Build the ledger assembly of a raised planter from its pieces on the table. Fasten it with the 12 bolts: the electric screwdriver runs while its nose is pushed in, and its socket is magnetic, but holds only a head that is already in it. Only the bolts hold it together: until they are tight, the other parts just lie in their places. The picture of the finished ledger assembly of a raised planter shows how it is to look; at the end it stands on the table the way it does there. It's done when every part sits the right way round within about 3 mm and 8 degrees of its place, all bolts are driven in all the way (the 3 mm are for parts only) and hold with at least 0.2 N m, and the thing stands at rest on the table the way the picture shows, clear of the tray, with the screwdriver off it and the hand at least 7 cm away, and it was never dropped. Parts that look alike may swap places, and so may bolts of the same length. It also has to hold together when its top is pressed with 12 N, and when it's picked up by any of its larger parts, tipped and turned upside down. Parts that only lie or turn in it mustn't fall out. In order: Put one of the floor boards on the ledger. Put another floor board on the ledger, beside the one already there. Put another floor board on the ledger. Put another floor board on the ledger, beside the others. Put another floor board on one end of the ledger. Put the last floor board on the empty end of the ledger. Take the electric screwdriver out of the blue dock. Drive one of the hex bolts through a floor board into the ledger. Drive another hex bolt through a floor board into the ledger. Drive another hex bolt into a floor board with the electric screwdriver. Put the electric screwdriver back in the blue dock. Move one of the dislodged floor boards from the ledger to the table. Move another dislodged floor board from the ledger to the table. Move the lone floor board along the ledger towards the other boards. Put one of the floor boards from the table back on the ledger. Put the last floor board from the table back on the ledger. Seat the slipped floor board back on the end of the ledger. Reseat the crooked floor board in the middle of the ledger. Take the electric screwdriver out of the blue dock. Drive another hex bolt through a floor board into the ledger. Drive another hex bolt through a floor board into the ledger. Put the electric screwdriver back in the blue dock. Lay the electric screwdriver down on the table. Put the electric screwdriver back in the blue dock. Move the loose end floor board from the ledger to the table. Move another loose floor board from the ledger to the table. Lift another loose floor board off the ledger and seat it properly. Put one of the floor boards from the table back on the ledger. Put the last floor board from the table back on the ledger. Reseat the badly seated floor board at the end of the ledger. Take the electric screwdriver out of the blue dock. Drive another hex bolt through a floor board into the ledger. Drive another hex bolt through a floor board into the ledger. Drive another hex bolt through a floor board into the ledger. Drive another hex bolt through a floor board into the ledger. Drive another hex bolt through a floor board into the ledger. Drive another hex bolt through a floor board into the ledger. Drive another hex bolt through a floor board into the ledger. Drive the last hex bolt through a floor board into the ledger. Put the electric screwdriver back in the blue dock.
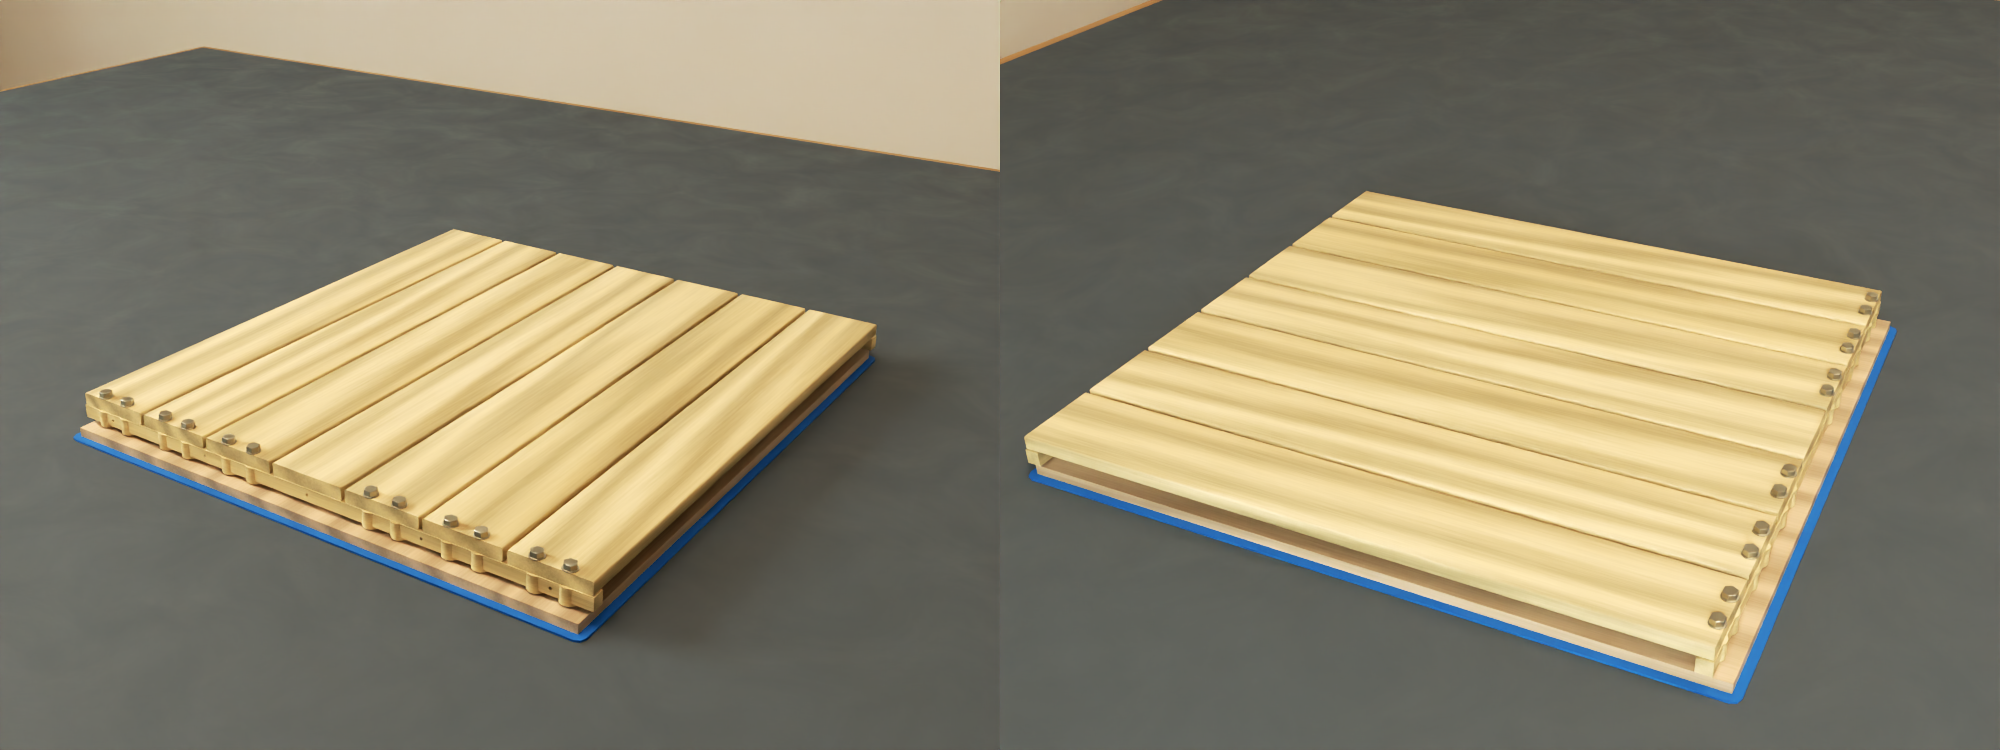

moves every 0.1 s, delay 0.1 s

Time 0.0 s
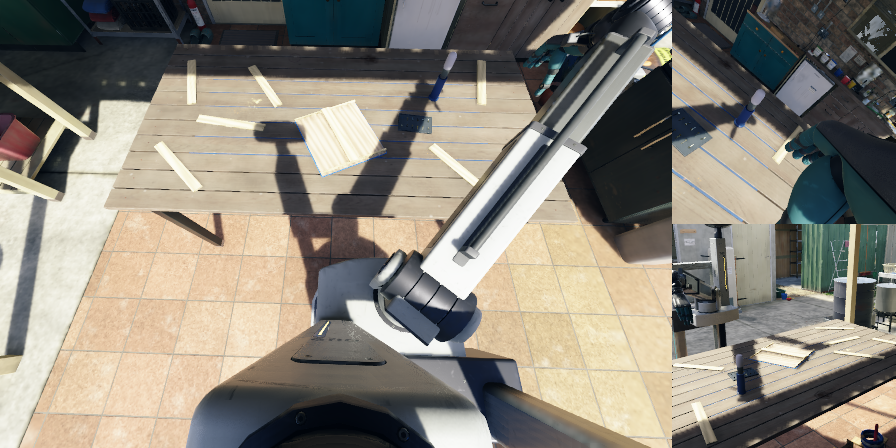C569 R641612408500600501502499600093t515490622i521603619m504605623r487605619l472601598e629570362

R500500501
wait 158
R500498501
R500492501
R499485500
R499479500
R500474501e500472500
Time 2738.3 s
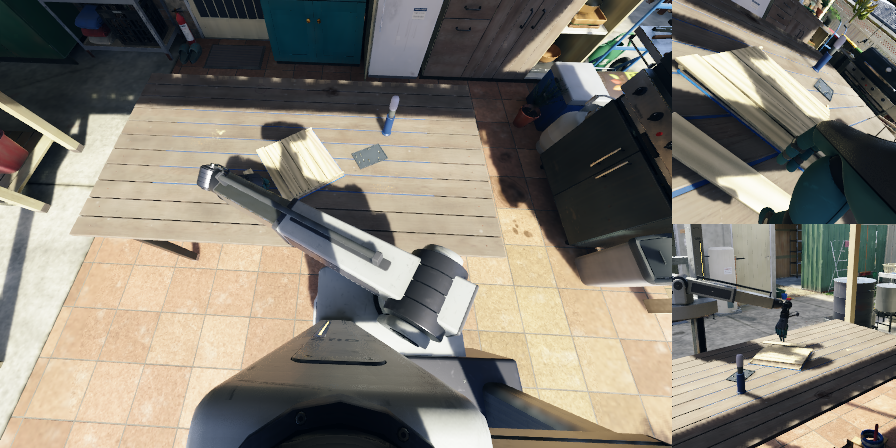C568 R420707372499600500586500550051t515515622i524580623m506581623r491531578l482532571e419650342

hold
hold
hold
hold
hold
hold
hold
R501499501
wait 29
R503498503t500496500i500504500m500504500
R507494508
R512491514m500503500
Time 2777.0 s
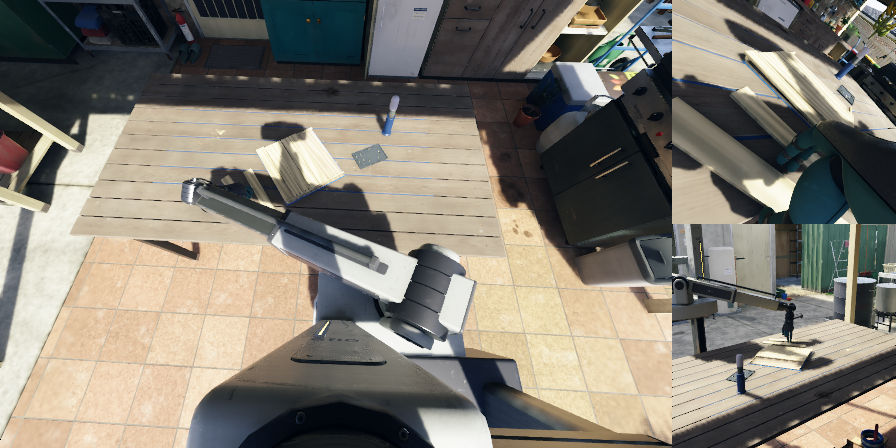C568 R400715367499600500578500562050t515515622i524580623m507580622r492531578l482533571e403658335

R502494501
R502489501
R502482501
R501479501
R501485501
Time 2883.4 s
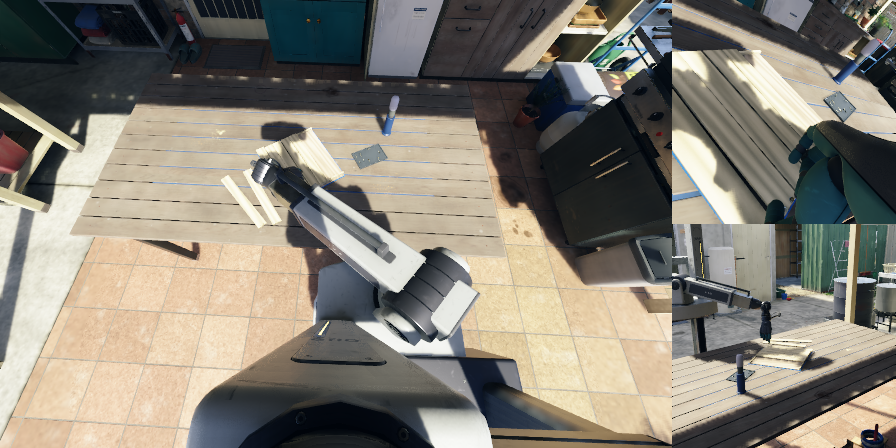C568 R453704371491599493567511573024t516518606i516579605m506536586r491531578l482532570e460644336

R494505454493489490500
R494508454494489490500
R493510455494490490500
R494512459495491491500
R496514467496492492500
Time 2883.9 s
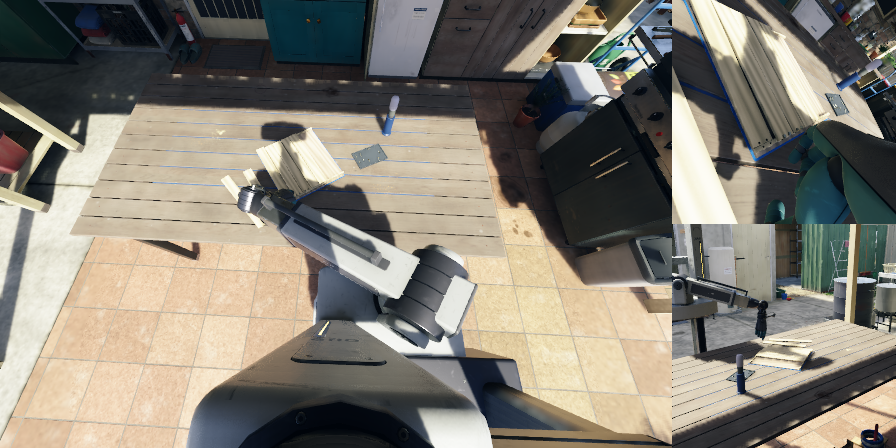C568 R450708347511598484554507584024t516518606i516579605m506536586r491531578l482532570e453648317

R498515477497495494500
R499516485
R500511492
R501504498
hold
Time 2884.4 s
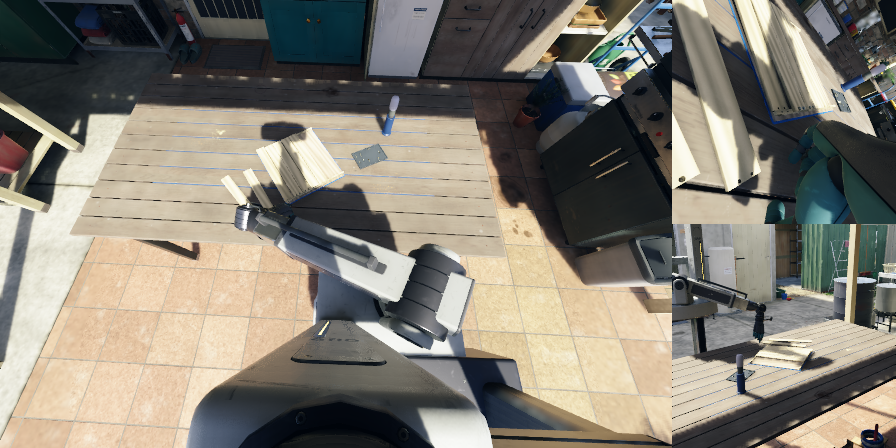C568 R450714339517597483550506586024t516518606i516579605m506536586r491531578l482532570e451654311

R501500501
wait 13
R498498502500500501500
R491494506501502503500
R482492511503504506500
R474492515505506509500
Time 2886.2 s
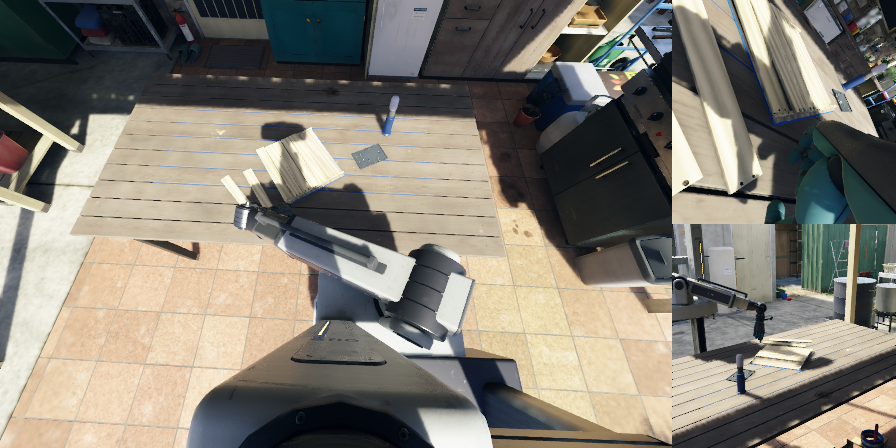C568 R447713340514598483552507585024t516518606i516579605m506536586r491531578l482532570e448652313

R468494518507508511500
R463496522509509512500
R460497524510509513500
R458498524510510513500
R457499524511510513500
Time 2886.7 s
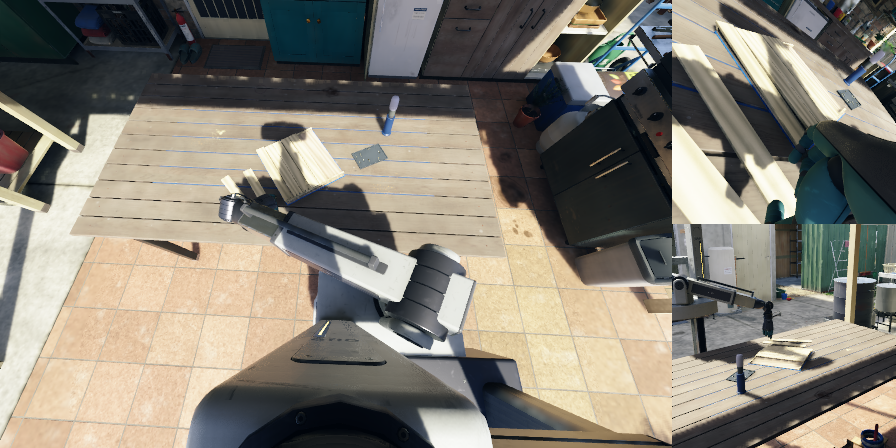C568 R426711352492600498563507577024t516518606i516579605m506536586r491531578l482532570e435651319

R459499524511509513500
R462500523511509512500
R467502520510508510500
R472504516508506508500
R478505512506504506500
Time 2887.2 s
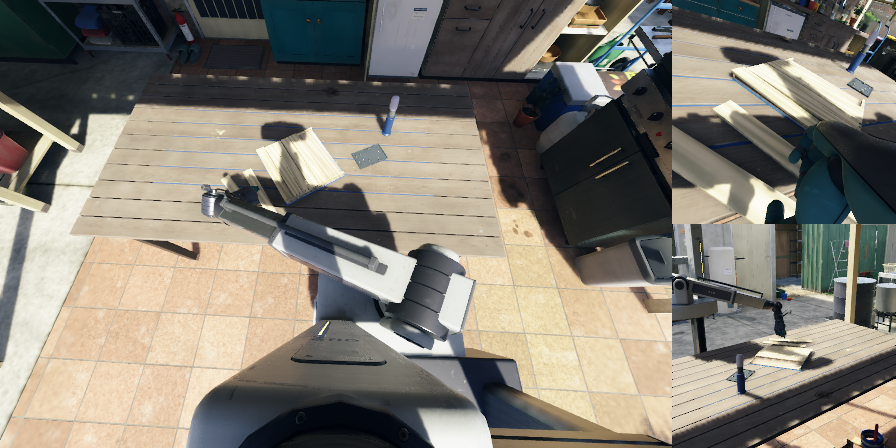C568 R405711364474595519574507567024t516518606i516579605m506536586r491531578l482532570e420656323

R485504508504503504500
R494502503
hold
R501500501
hold
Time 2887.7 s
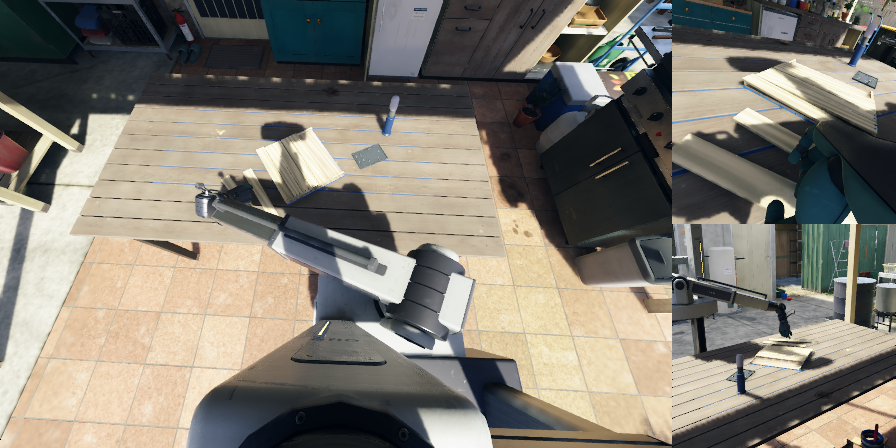C568 R399713367470592525576507564024t516518606i516579605m506536586r491531578l482532570e417658324

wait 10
R501500500
R501504500
R501509500
R501511500
R501510499
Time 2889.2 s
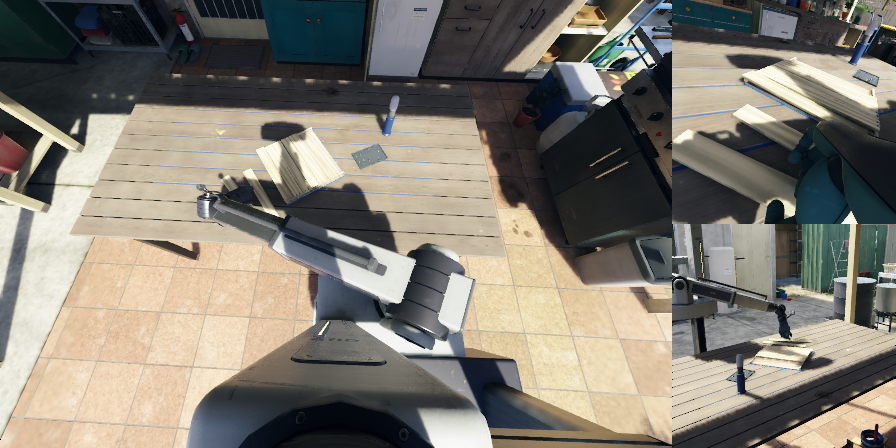C568 R399716367470592525576507564024t516518606i516579605m506536586r491531578l482532570e417661324

R501508500
R500506500
R500505501
R501504501
R501502501
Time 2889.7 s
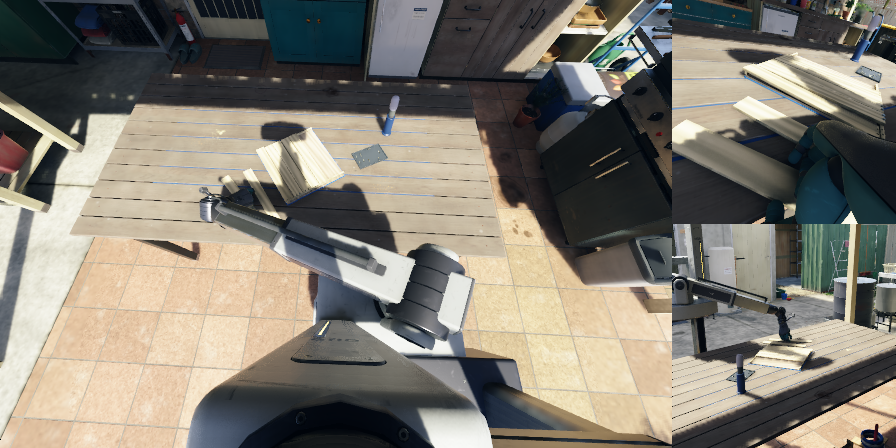C568 R399719367470592525576507564024t516518606i517578604m506536586r491531578l482532570e417663324

hold
Ri499501501
Ri499501502
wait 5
R500502500t500503499i500497501
Rt500504498i500495500
R500503499t500504498
Rt501504498i501495500
R500502500t500499500i500496501
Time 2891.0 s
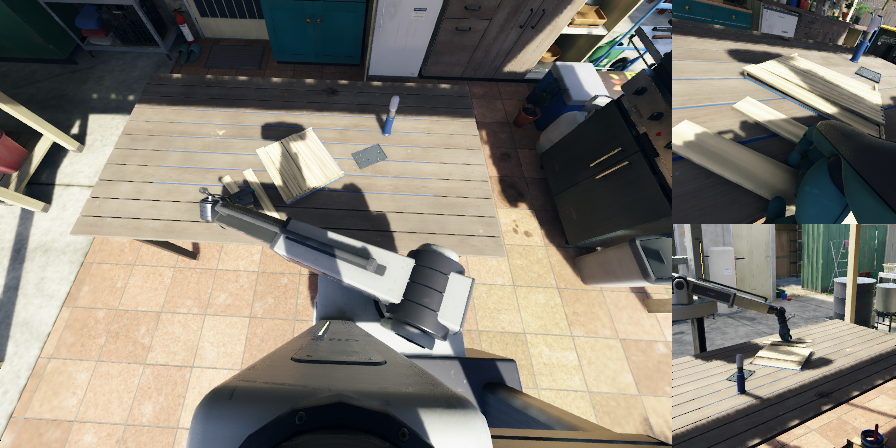C569 R396724362470592525575507565018t516522604i517575604m506536586r491531578l482532570e414669319

Rt500499501i500496501
Rt500503500i500499500
Rt500507498i500496498m500499496r500499496l501499498
Rt501510497i501493498m500498496l501499496
Ri501492498m500498496r500499496l502499496
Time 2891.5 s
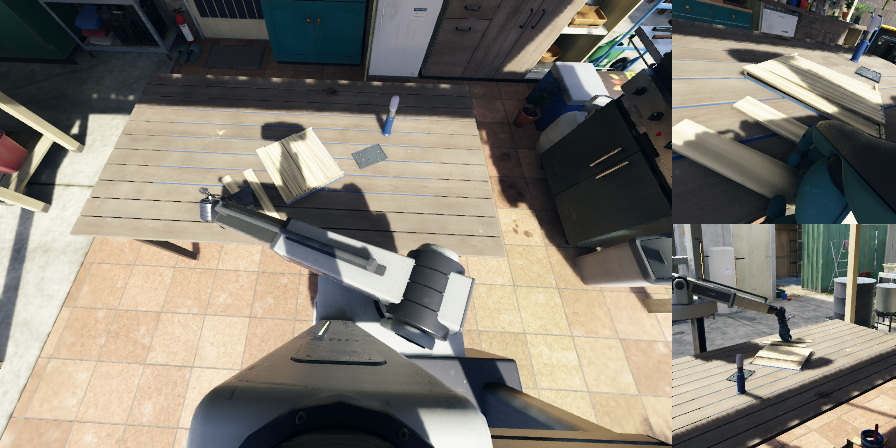C569 R396724362470592525575507565016t517523605i517573604m506536585r491531577l482532569e414669319

Rm500498496r500499496l502500496
R501502501m501498496r500499496l502500496
R501503501m501499496r500499496l501499496
Rm500499496r500499496l500499496
R500503500m500499496r500499496l500499496
Rm500499496r500499496
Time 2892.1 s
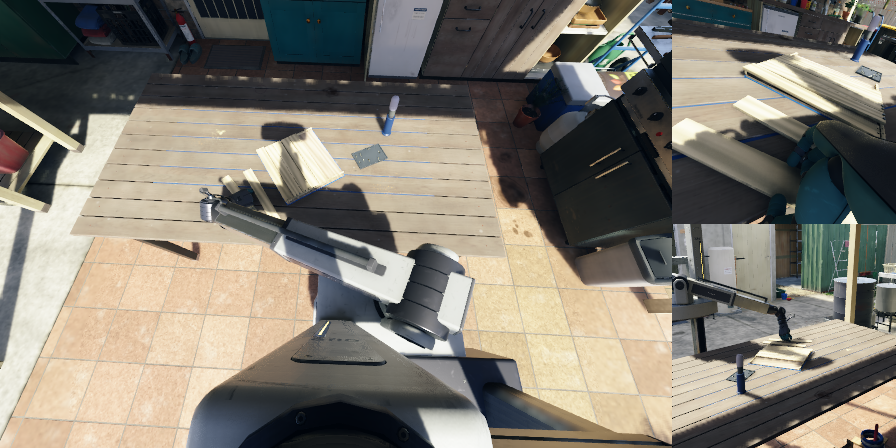C569 R396724362470592524575507565014t517523604i517572604m507532575r492528568l484530559e414669319

Rm500499496r500499496l500500498
Rm500500496r500500496l500501499
Rl500501499
Rm500500497r500500497
R500501501m500500498r500500497
R500497501
R500493501r500501498
R501490501t501509497r500501498
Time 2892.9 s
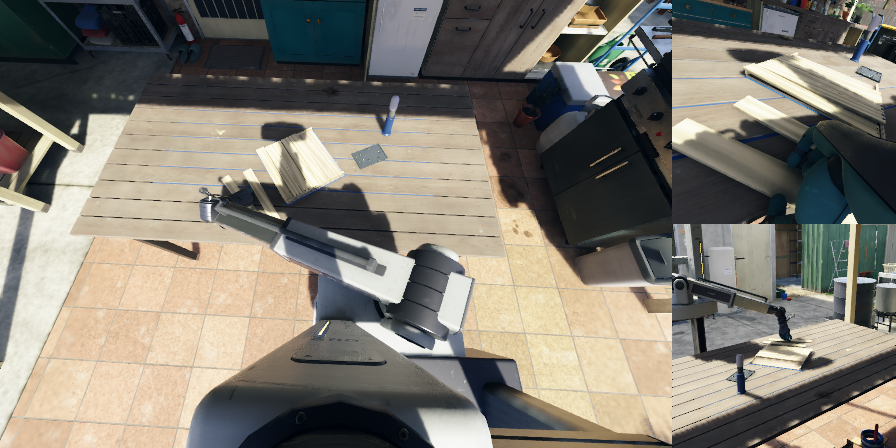C568 R399718367470592525576507564013t517524604i517572604m507532570r492528565l483531557e416663324

R502487501i501492498
R501485501
R500484501
R501485500
R501489500i502491496
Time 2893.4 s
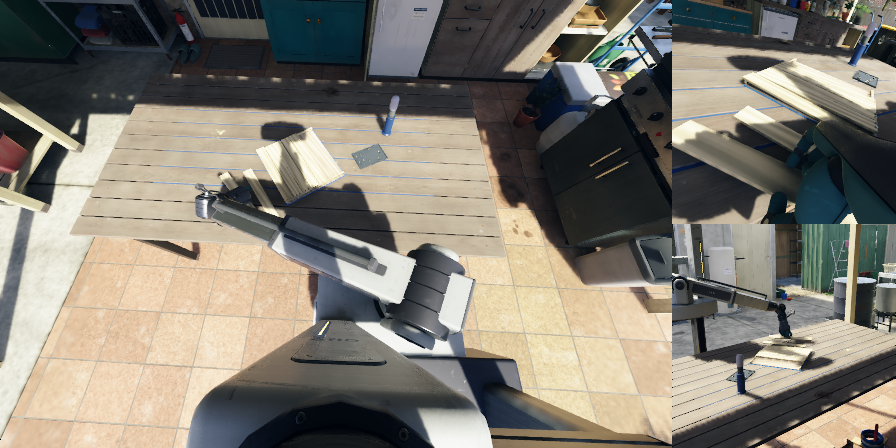C568 R399711366470592524576508564012t517525604i517572605m507532570r492529564l483531556e417656323

hold
hold
Rt500508497
R501499501
hold
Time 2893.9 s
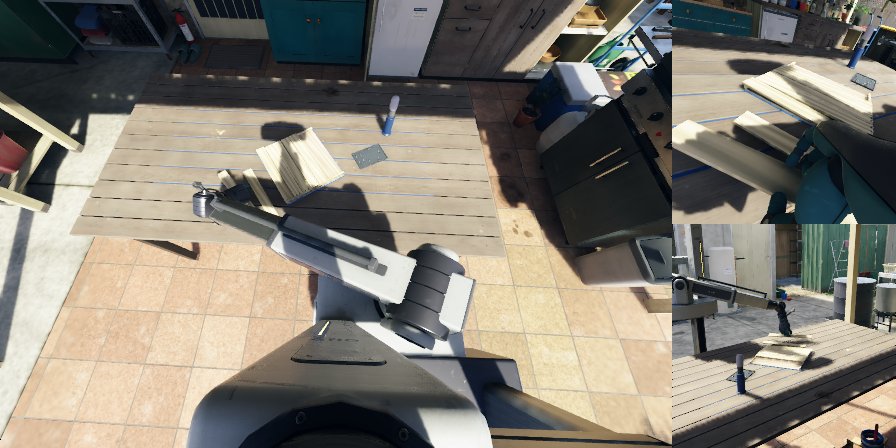C568 R399709366470592525576507564012t517525604i518572605m507532570r492529564l483531556e417655323

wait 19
Rt500508498
hold
Ri501491496
hold
Rt500508497
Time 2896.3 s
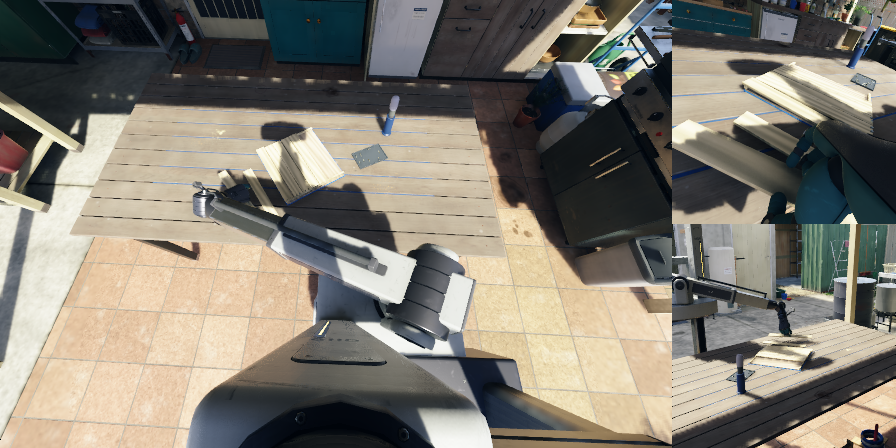C568 R399709366470592525576507564012t517524605i517572605m507532570r492529564l483531556e417655323

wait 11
R502499502
R507495506
R513491512
R520491519499501500500
R526493525499502500500
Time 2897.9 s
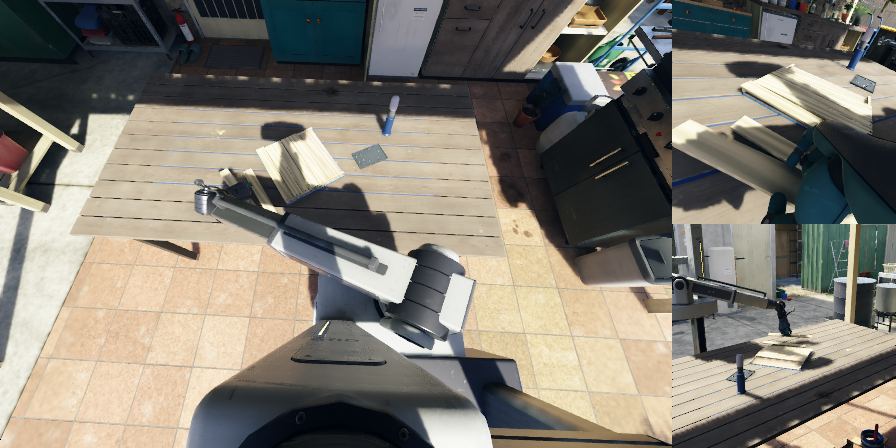C568 R403707370470592524576508564012t517524605i517572605m507532570r492529564l483531556e421652327

R532494528500502500500
R535494530500502501500
R536495533500502501500
R536496535500503501500
R537497534
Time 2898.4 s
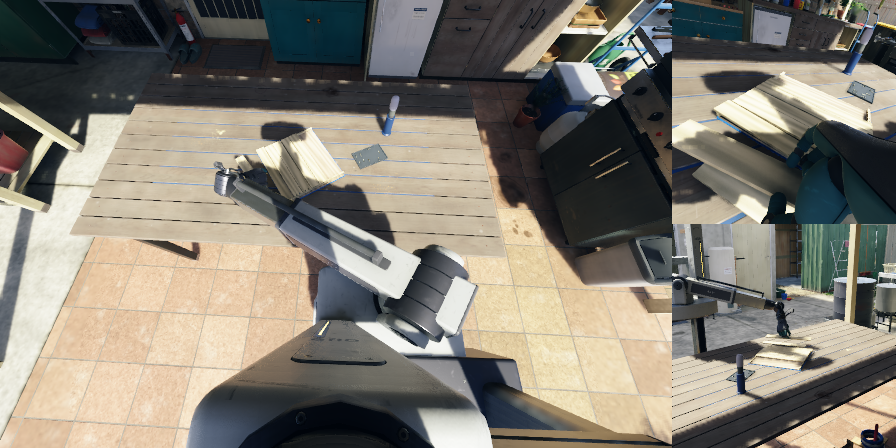C568 R420704386470592525578509561012t517524605i517572605m507532570r492529564l483531556e437650341

R539497533500502500500
R541498533500503500500
R541499532
R542499532500502501500t499508497
R541499531500503501500
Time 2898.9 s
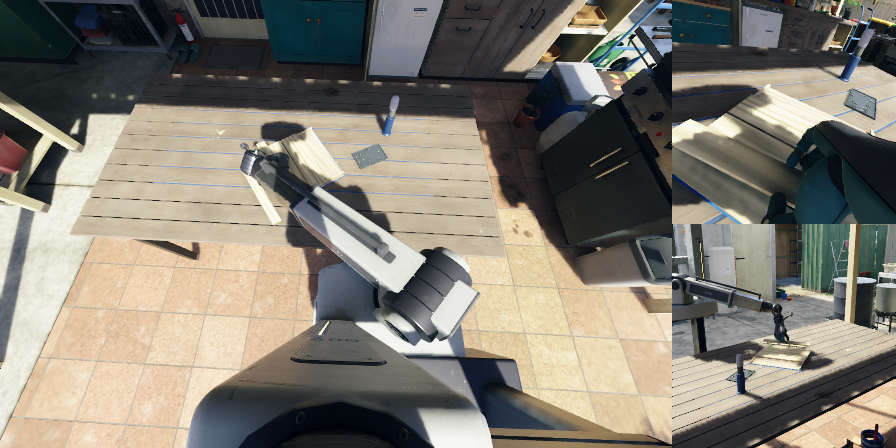C568 R444703405470592525581511558012t517524605i517572605m507532570r492529564l483531556e455649356

R542501531
R542502530500502500500
R543503528500503500500
R543504527500503501500
R543505526500502501500t501508497
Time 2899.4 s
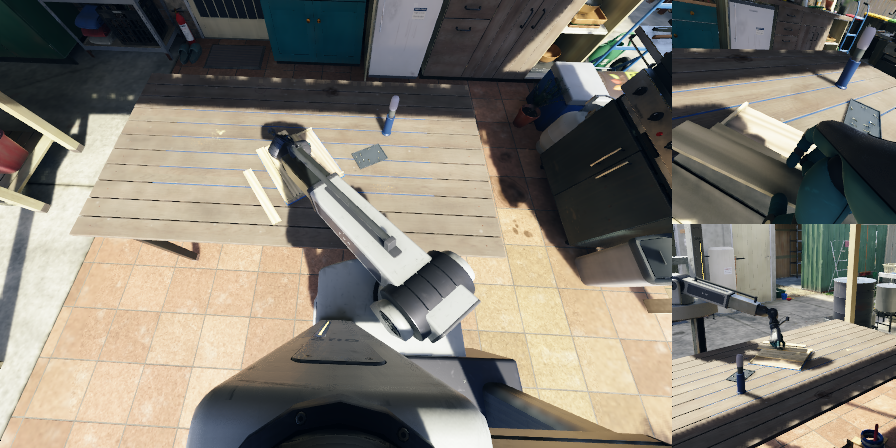C568 R464704419470592526583512554013t516524605i517572605m507532570r492529564l483531556e474650370

R543506525500502500500
R541507524500502500500
R537508523500502500500
R532509519500502500500
R526510514500502500500
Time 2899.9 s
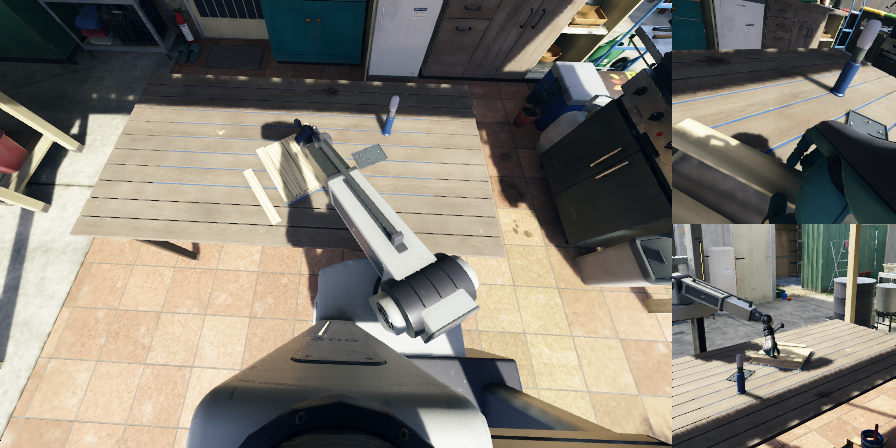C569 R482713428470592526584513553013t517524605i517572605m507532570r492529564l483531556e488658377

R519511509
R513511505
R506507502
hold
R501499500
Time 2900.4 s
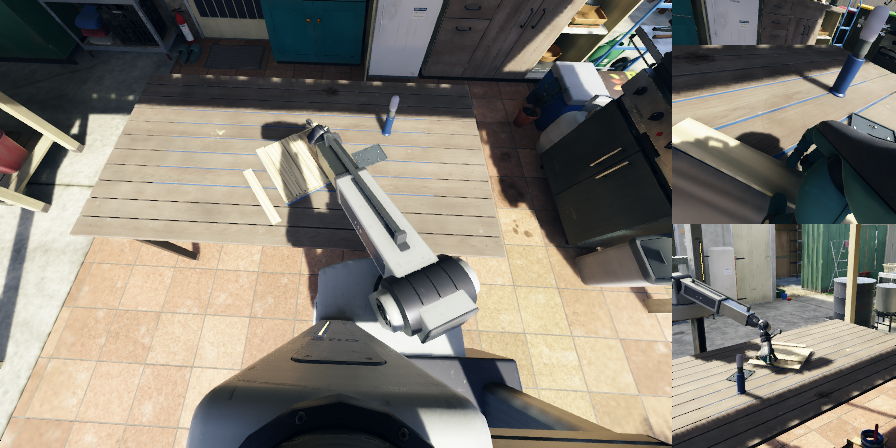C569 R489718431470592526585513552013t517524605i517572605m507532570r492529564l483531556e492662379

hold
hold
hold
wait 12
R501500500500500501500
R501500500496500507500
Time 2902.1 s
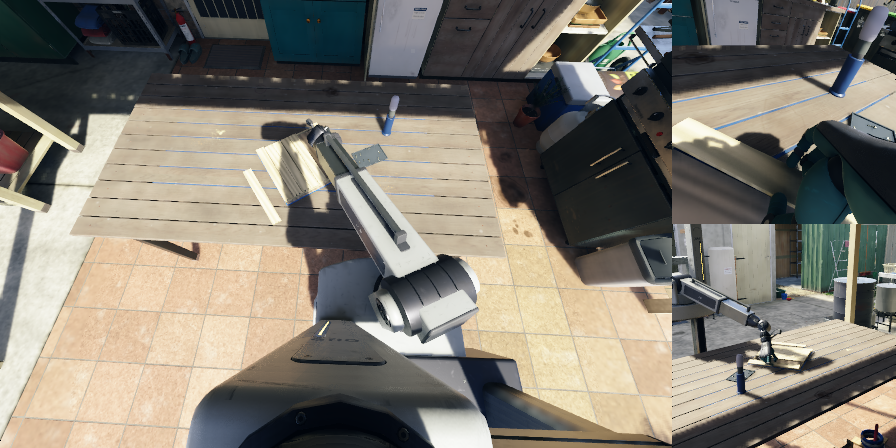C569 R489718431470592526585513552013t517524605i517572605m507532570r492529564l483531556e492662379

R501501500492500513500
R502501500490499515500
R502501500490499516500
R501500500490499516500
R502500500490499516500
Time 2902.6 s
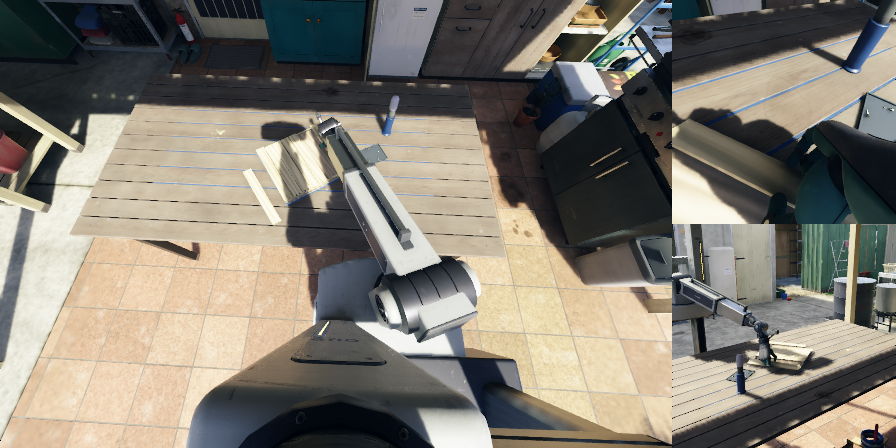C569 R489718430446583511577543547012t517524605i517572605m507532570r492529564l483531556e503658386

R502501501490499516500
R503501501490499516500
R503501501490499516500
R502502501491499515500
R500503500494500509500
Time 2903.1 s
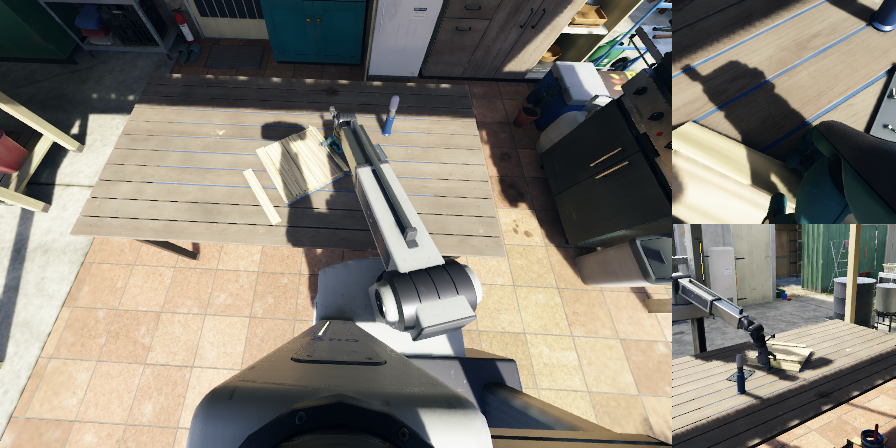C569 R488719430424565497560571538012t517524605i517572605m507532570r492529564l483531556e515660394

R500503499
R499502499499500501500
R499501499500499500500t500506498i501494498
R499501499501499495500t500502499i500498499r500500499
R498500500503499490500t500499500i500501500r500500501l500500501
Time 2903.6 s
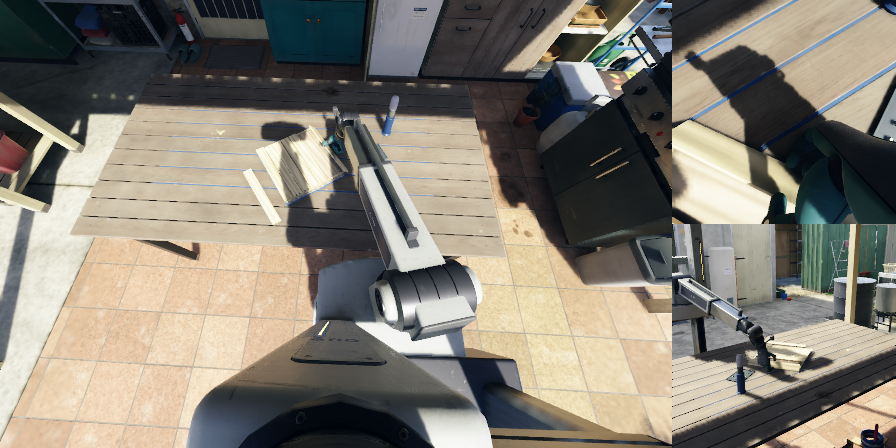C569 R488719429425566496560571538012t517524605i518572605m507532570r492529564l483531556e515660394

R497498500504498488500r499500500l499500500
R497498499504498488500t500498500i500501500r500500499l500500499
R499500498503498487500i500501500r500500499l501500500
R500501498503498486500t499497501i499503500l501500500
R500501499504498486500t499494502i499507500m500501505r500500503l500499504
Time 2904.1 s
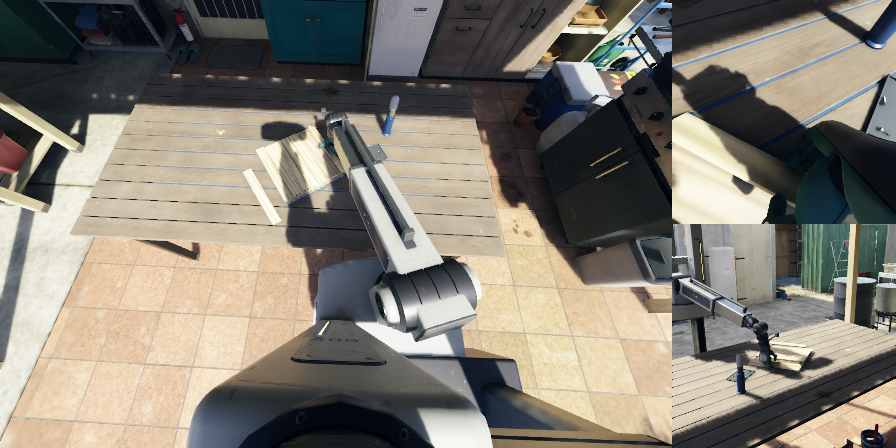C569 R487720429443582498573552544016t517522605i517574605m507532570r492529564l483531556e504658391

R499501499504498486500i499505500m500502510l500500504
R499501499503498486500t500497501m500502511r499502509l500501507
R499501498503498486500m499503510l500501505
R501502499505499488500m499502507r500501504l500501509
R501502500506500489500m500502505r500501505l500501508
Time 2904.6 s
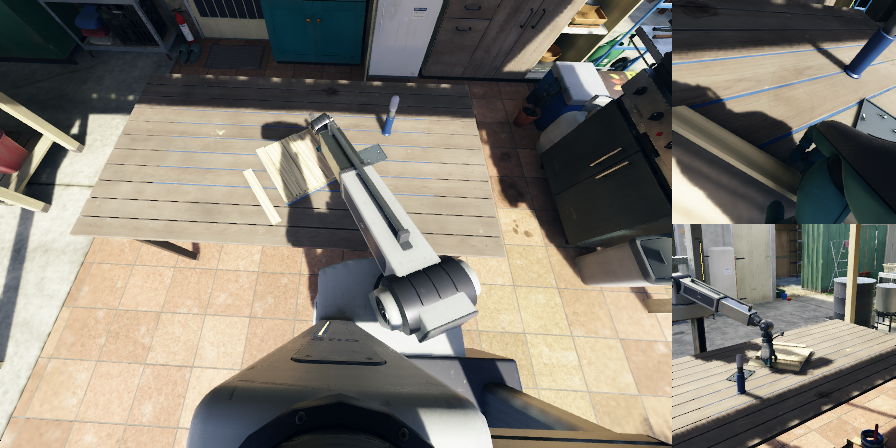C569 R488721428465594504582528550024t516518607i516579605m506535584r491530574l482531564e493659387

R502502501507500489500m500501503r500501503l500500505
R502502501506500489500r500501503l500501502
R504502502505500492500l500501502
R505502503503500495500
R507501504
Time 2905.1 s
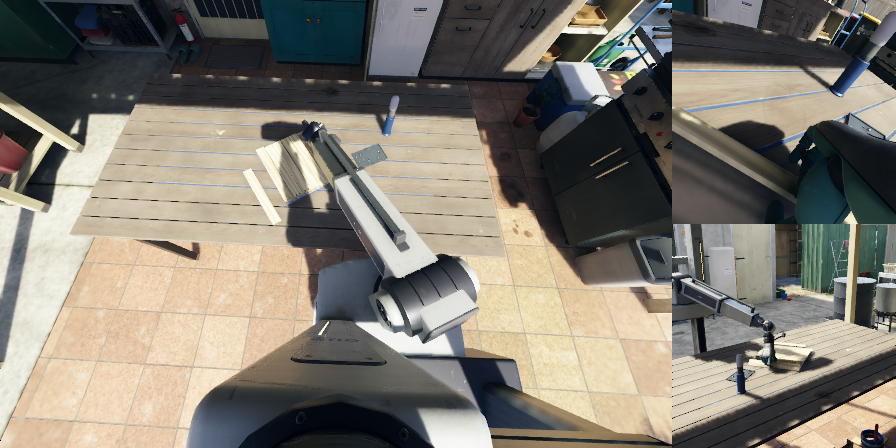C569 R490722430481597513585509552025t516518607i516579605m506536587r492532578l482532570e487663384

R507500504499501502500
R506498503497500506500
R506497502495500508500
R507496503495500508500
R507496504496500506500
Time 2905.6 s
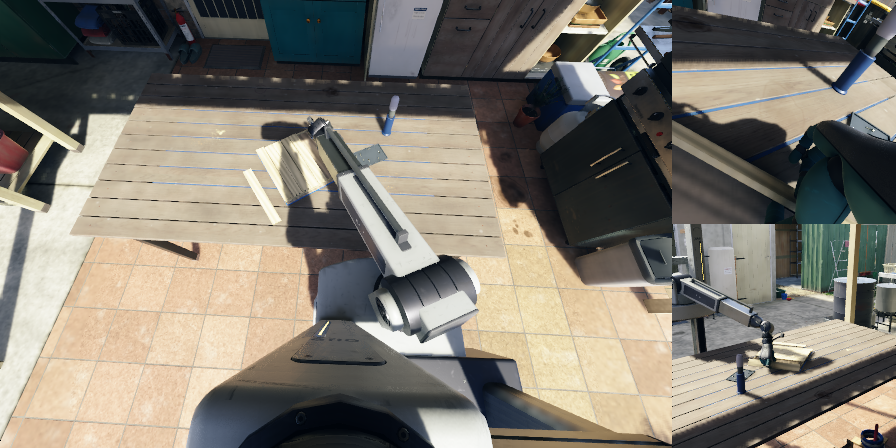C569 R492721431472596508584521551025t516518607i516579605m506536587r492532578l482532570e494660387

R508496505498500504500
R508496506
R510497507
R513499508
R514499509501500498500
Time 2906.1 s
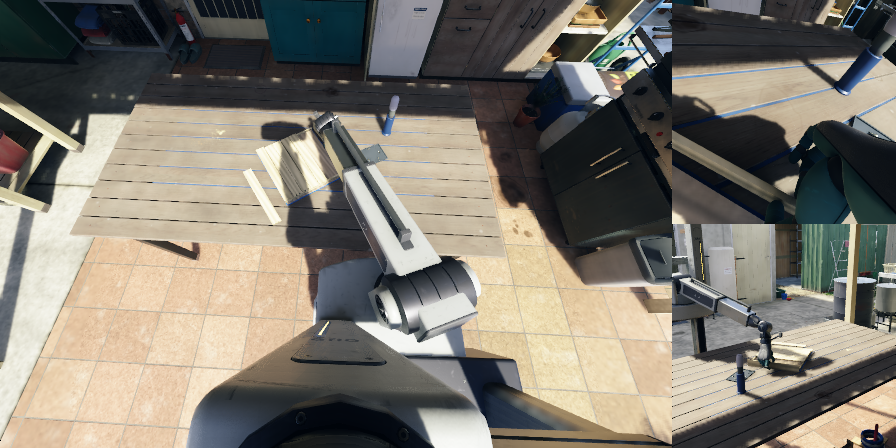C569 R497719434469595506583524550025t516518607i516579605m506536587r492532578l482532570e499659391

R513499509503500497500
R506498504507501497500
R498496498512502497500
R493495495515502498500
R492496495514501498500
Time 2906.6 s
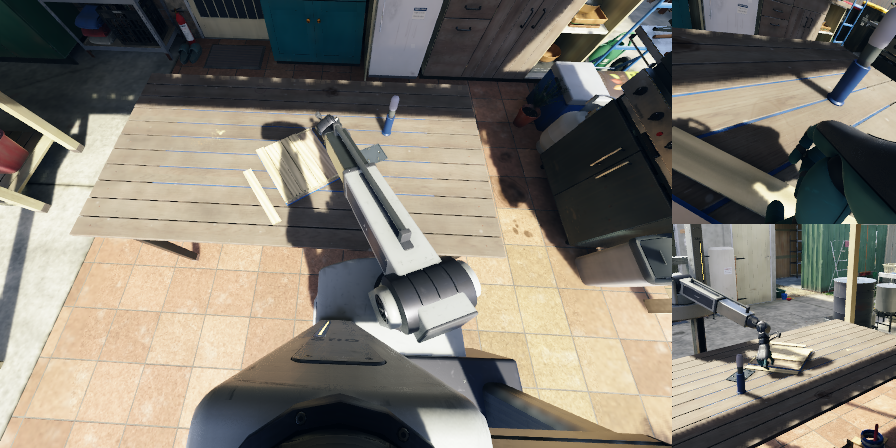C569 R499718435474594522585512552025t516518607i516579605m506536587r492532578l482532570e498661385

R496499497508501499500
R499500500
R501500501501500500500
hold
hold
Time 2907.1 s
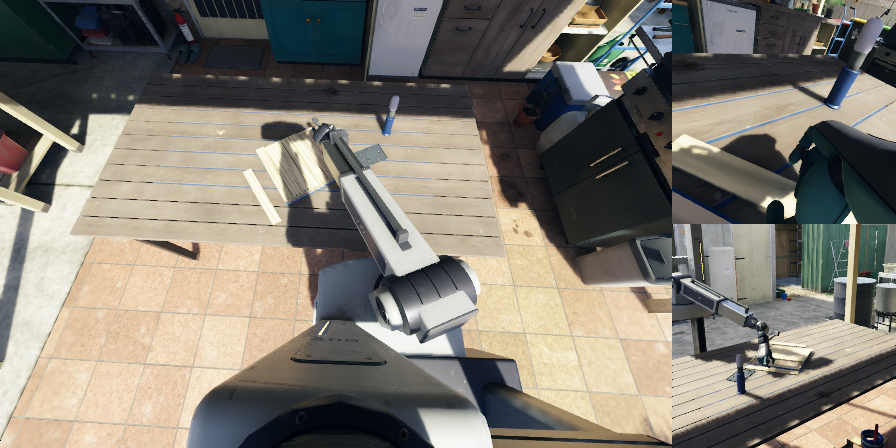C569 R497717435475592529585507552025t516518607i516579605m506536587r492532578l482532570e496662381

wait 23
R500503501499499501500
R499508501
R499511501499498502500
R499511500499498502500
R500509500
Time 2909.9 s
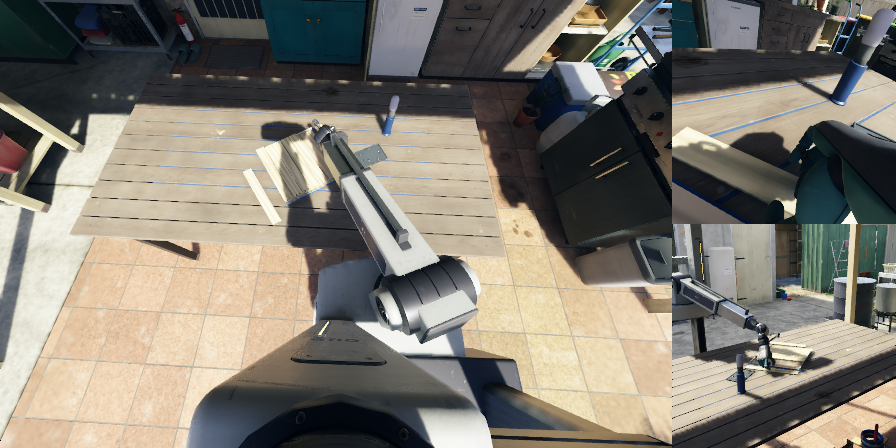C569 R496721435472592527584509554025t516518607i516579605m506536587r492532578l482532570e497665382

R500506501
R501505501
R501505501
R501503501
Ri500500501
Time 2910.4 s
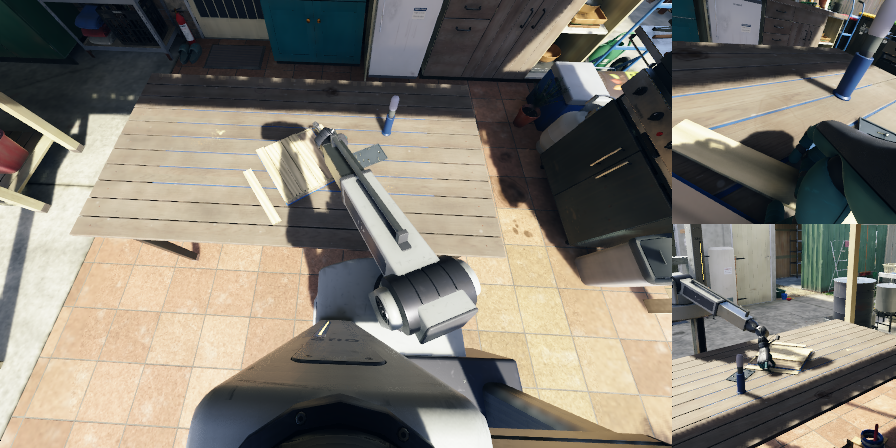C569 R496724435472592527584509554024t516518607i516578605m506536587r492532578l482532570e497668382

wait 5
Ri500501502
Ri499501502
Rt500503499i500498501
R500503501t500504498i500495500
Rt501504498
R500503500t501504498i501495500
Rt501504499i501495500
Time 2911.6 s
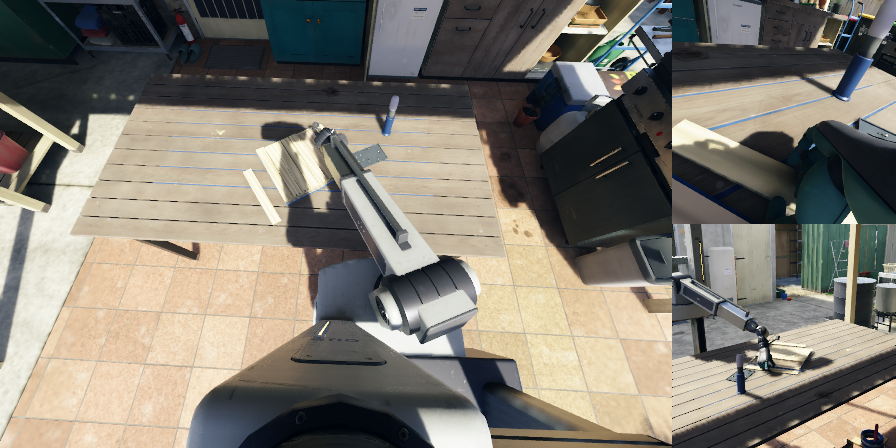C569 R496724436472592527584509554018t517522605i517574605m506536587r492532578l482532570e497668382

R500503500t500504499
Rt500501500i500499500
Rt500505499i500496499m500499498r500499497l501500498
Rt500508498i500493498m500498496r500499496l501499496
Ri501492498m500498496r500499496l502499496
Rt501509497i501492498m500498496r500499496l502499496
Rm500498496r500499496l501499496
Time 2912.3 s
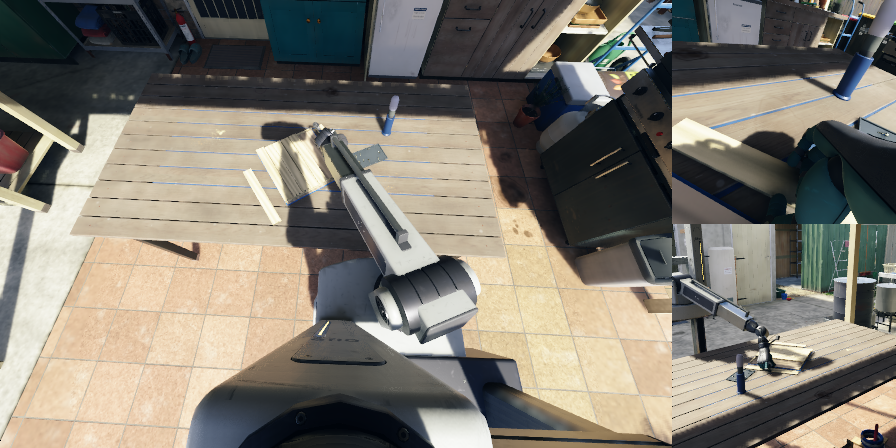C569 R496724435472592527584509554015t517523604i517572604m506534582r492530575l483531566e497668382

R500501501m501499496r500499496l501499496
R501497501m501499496r500499496l501499496
R501494501m500499496r500499496l501500496
R500492501t501509497i501493498m500499496r500499496
R500489500i501492497m500499496r500499496
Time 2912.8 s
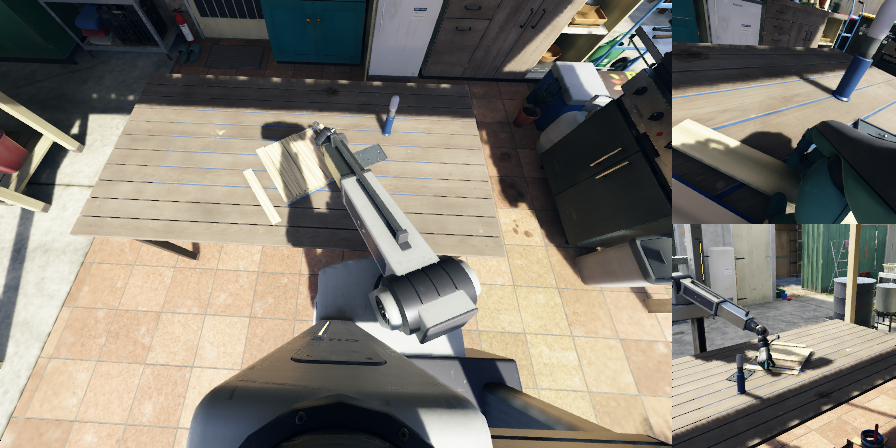C569 R496722436472592527584510554013t518525604i517572605m507532576r492529569l484530559e497666382

R501487500i501491497m500499496r500499496l500500498
R501486500m500500497r500500496
R502486500m500500497l500501499
R502488500t500508497m500501498
Rm500501498r500501497
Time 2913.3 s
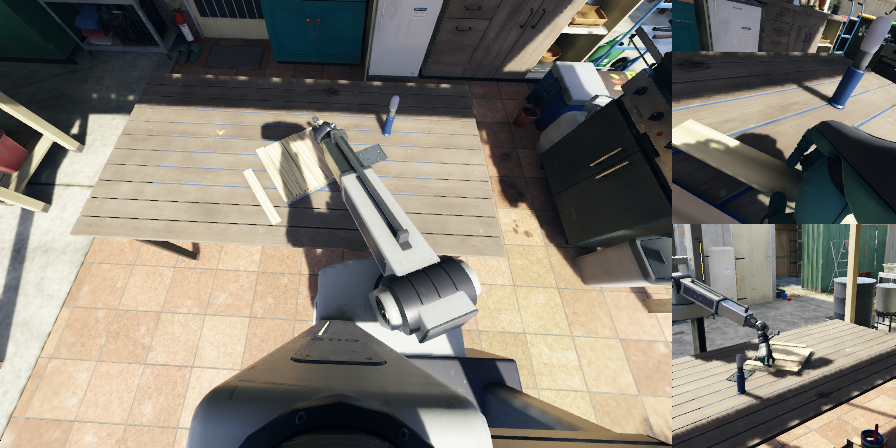C569 R497715435472592527584510554012t518525604i517572605m507532572r492528565l483531557e497660382

hold
hold
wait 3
Rt499508497
hold
hold
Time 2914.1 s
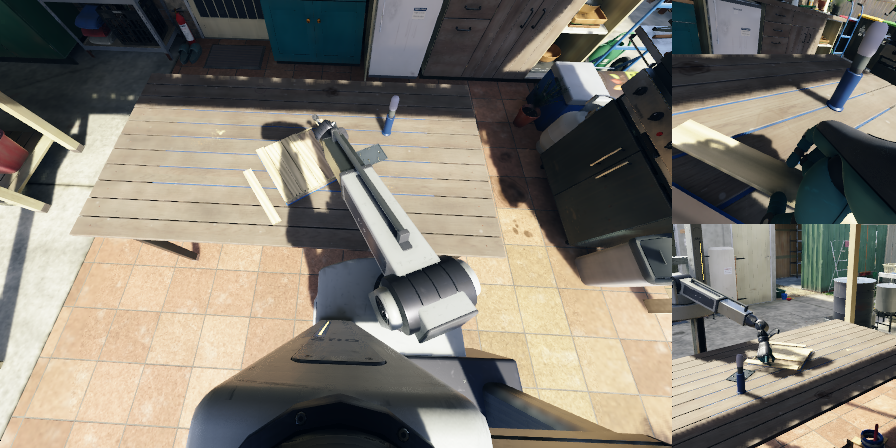C569 R497715435472592527584510554013t517525604i517572605m507532570r492529564l483531556e497659382

hold
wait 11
R501499500
R498494499
R493487497500500501500
R485485492500500502500
